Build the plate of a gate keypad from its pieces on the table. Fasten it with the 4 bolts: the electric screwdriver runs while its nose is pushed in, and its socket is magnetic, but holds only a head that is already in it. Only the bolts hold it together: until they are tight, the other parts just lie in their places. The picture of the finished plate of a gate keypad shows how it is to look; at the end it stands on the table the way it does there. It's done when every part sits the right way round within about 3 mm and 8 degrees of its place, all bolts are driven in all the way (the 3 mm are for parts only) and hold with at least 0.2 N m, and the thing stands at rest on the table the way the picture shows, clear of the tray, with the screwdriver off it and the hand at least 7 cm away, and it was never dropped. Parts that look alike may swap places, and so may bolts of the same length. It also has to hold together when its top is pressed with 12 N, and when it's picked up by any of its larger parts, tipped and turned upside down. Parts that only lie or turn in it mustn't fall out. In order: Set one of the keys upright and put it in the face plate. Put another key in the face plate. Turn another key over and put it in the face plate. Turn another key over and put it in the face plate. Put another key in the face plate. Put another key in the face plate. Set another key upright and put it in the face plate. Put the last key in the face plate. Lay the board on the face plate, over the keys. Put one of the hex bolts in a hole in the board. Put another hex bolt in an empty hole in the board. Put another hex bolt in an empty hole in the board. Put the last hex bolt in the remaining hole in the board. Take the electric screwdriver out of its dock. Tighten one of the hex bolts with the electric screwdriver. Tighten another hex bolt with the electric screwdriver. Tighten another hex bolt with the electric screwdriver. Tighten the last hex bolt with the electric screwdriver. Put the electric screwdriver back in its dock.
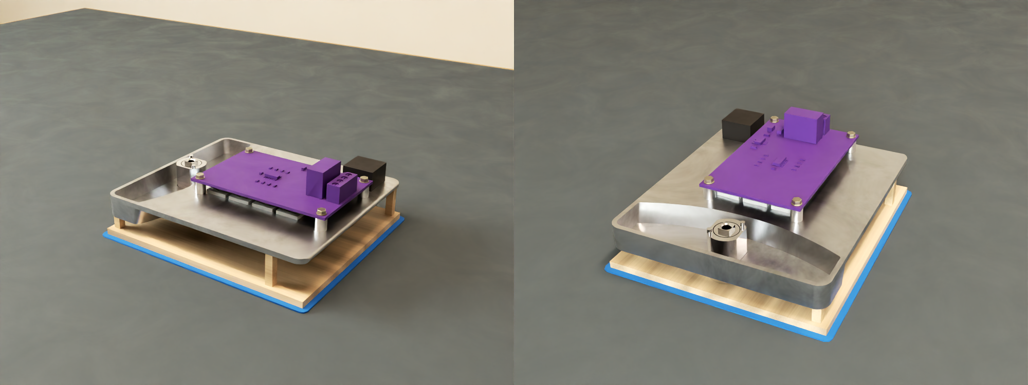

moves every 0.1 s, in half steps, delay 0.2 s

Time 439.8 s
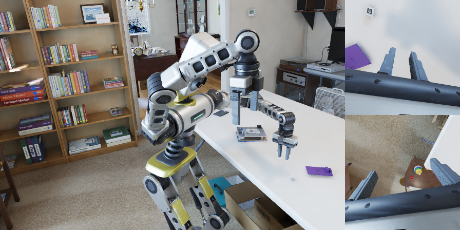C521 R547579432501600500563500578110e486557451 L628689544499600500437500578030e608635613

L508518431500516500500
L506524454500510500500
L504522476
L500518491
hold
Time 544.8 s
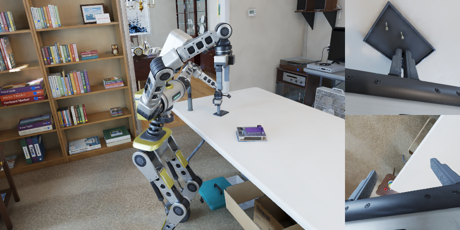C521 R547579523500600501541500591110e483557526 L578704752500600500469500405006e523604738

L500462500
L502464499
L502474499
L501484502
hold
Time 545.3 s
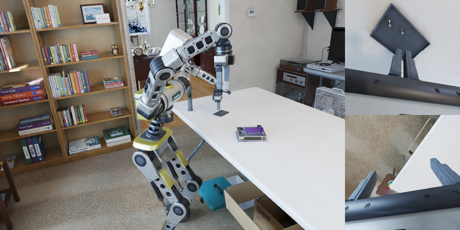C521 R547579523500600501541500591110e483557525 L578695752500600500469500405006e519601738

L500498500
hold
hold
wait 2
Le491516504
Le483526506
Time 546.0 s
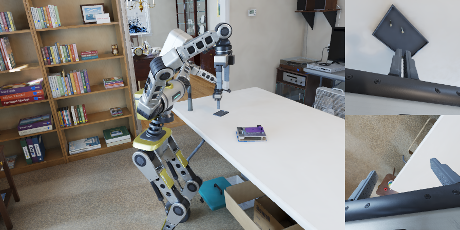C521 R547579523500600501541500591110e483557525 L578693752500600500469500405006e518601738

L500500500e483528506
Le485528505
Re499498498 Le485528505
Le487528504
Re496496497 Le488528504
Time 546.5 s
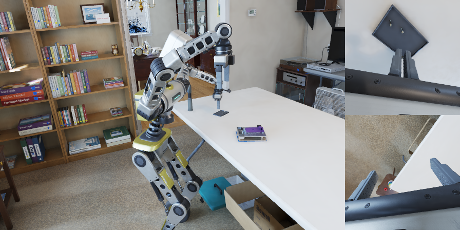C521 R547579523500600501541500591110e484558526 L578693752500600500469500405006e514607740

Le487532504
Le490530503
Le489534501
Re500500500 Le489536501
Le491536500
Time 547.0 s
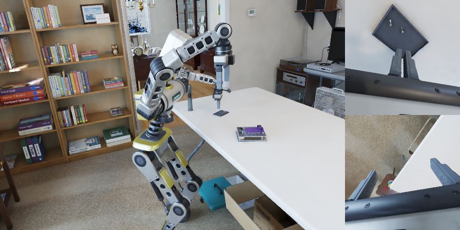C521 R547579523500600501541499591110e483558526 L578693752500600500469500405006e511615741

Re496494496 Le495534498
Le494538496
Le496528497
hold
hold
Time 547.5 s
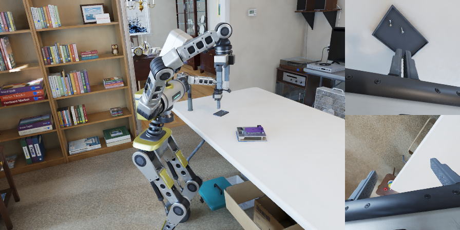C521 R547579523500600500541500591110e483557526 L578693752500600500469500405006e508624740

hold
hold
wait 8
L502498495502498499500
L507494487503496496500
L517488471505492493500
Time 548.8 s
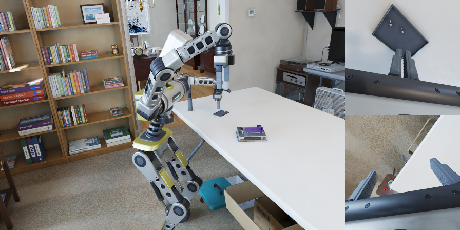C521 R547579523500600501541500591110e483558526 L578693752500600500469500405006e508626740

L527480451509486491500
L535476431513480487500e504500500
L542474419515478481500
L546472410513476478500
L547474407513474478500
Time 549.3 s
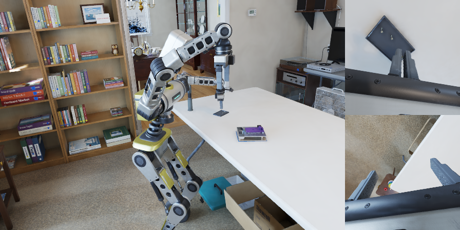C521 R547579523500600501541500591110e483558526 L583689742507599508480509402006e508626740

L549478406513474476500e557492494
Re496496497 L549482406513476476500
L547486407512476474500
L547490407511476472500
L547492407509476473500
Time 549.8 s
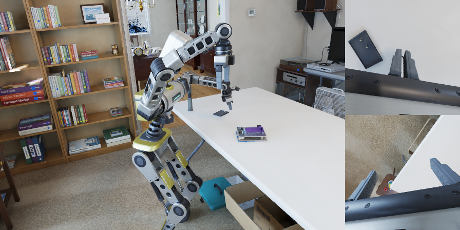C521 R547579523500600500541500591110e483558526 L597683716525594525506524403006e521622739

L548492404508476471500
L548496404507476470500e613468430
Re500500500 L550498408507478470500
L550498408507480470500e601480402
L546498405506480468500
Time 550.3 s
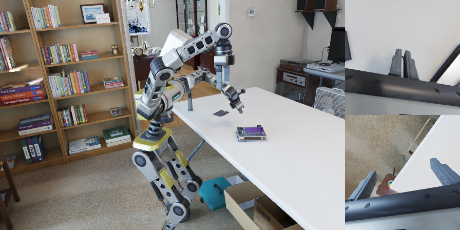C521 R547579523500600500541500591110e483557525 L610680690542582540534527410006e550615726

L546494401505482466500
L545502402504482467500
L547504402504484467500
L547504402504486467500
L545504402503486465500e526528373
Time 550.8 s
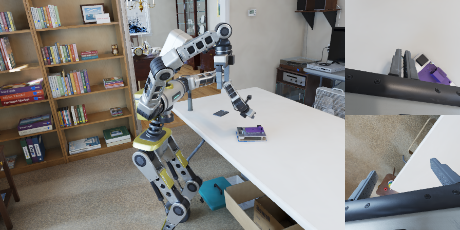C521 R547579523500600500541500591110e483557526 L623680664555564554557518420006e573614696

Re500502500 L545502402503488465500
L538504416502492468500
L530510436501494475500
L521510458500496482500
L510512475500498491500
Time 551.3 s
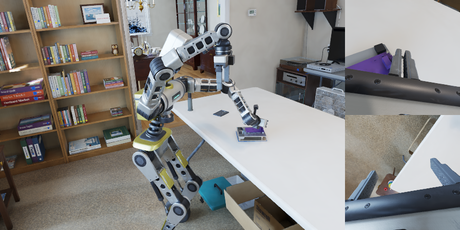C521 R547579522500600501541499591110e483558526 L635682638565543563570500428006e579623663

L505508488
hold
hold
hold
hold
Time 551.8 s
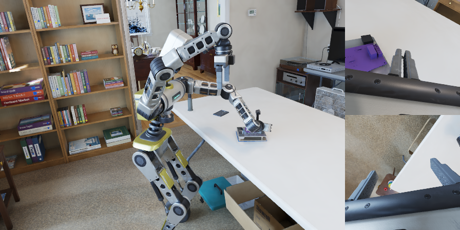C521 R547579523500600500541500591110e483558526 L638684631566537565571494430006e577628654

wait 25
L495500507
L486500516
L479502524
L472506530e504492527
L479518521
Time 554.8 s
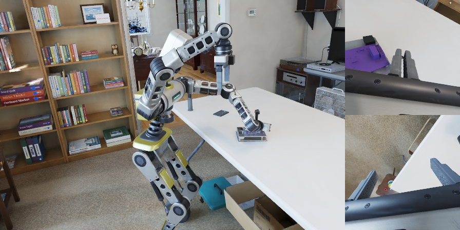C521 R547579523500600501541499591110e483558526 L636684633567538564571494430006e578627656

L491528509
L497530504
L500520500
L500514500
L499508498
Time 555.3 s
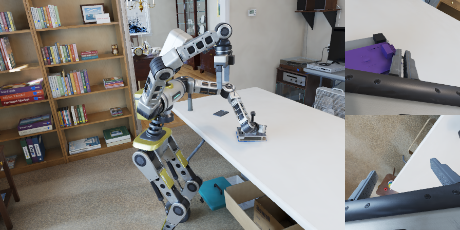C521 R547579523500600501541500591110e483557525 L632689637567537565571494430006e578628659

L499506498500500500500
hold
hold
hold
hold
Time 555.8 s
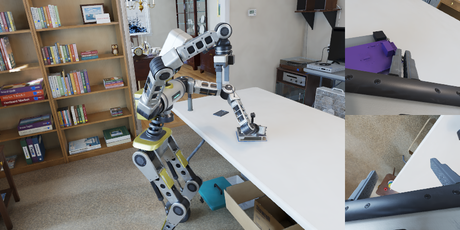C521 R547579523500600501541500591110e483557525 L632690637567537565571494430006e577630659

hold
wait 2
L498506501
hold
L497506499
hold
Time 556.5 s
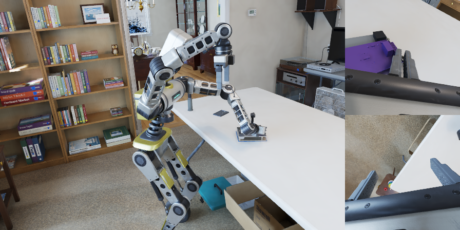C521 R547579523500600501541499591110e483557525 L632690637567536565571494430006e577630659

hold
hold
hold
hold
hold
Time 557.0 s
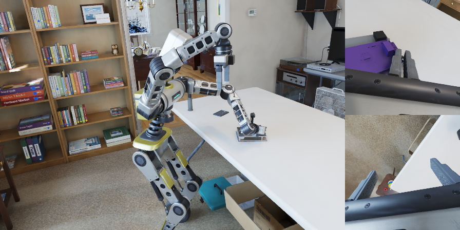C521 R547579523500600501541499591110e483557525 L632690637567536565571494430006e577630659

hold
hold
hold
hold
hold
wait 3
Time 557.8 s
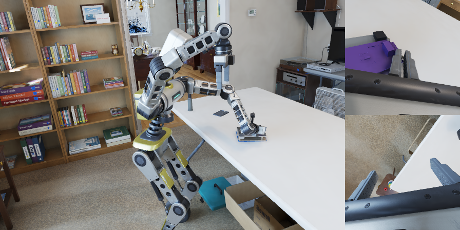C521 R547579523500600501541499591110e483557525 L632690637567536565571494430006e577630659

L499506498
hold
hold
L500506496
hold
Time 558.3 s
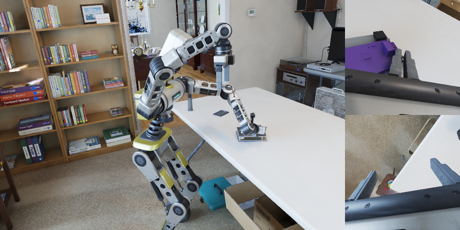C521 R547579523500600501541499591110e483557525 L632690637567536565571494430006e577630659

L499506498
hold
hold
hold
hold
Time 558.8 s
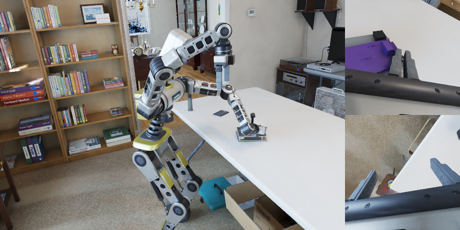C521 R547579523500600501541499591110e483557525 L632690637567536565571494430006e577630658

hold
hold
hold
hold
hold
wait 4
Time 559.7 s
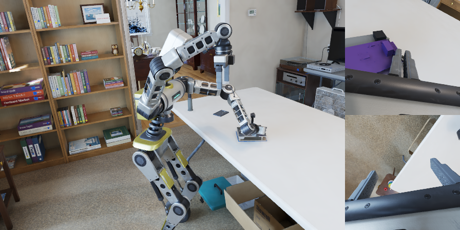C521 R547579523500600501541499591110e483557525 L632690637567536565571494430006e577630658

hold
hold
hold
hold
hold
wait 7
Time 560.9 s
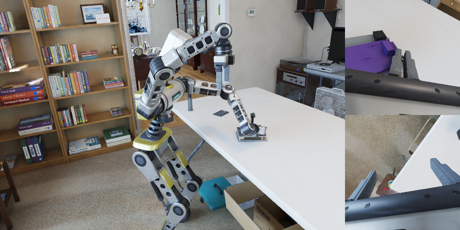C521 R547579523500600501541499591110e483557525 L632690637567536565571494430006e577630658

hold
hold
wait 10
L499500498
L500490500
L496476511499500503500
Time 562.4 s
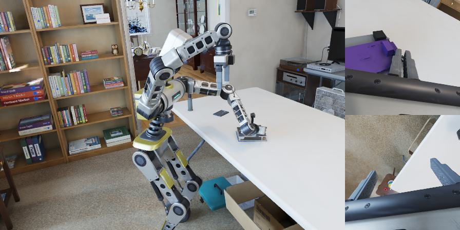C521 R547579523500600501541499591110e483557525 L632690637567536565571494430006e577630658

L490466525496500506500
L480466546493502513500
L470470566491504518500
L462476581489504523500
L461480591488504526500
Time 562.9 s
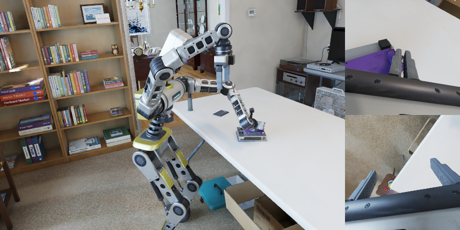C521 R547579523500600501541499591110e483557525 L630684642565542563571496430006e579624668

L461484596488504526500
L459486597487506527500
L456490596487508527500
L453494593487508527500
L452500591487508527500
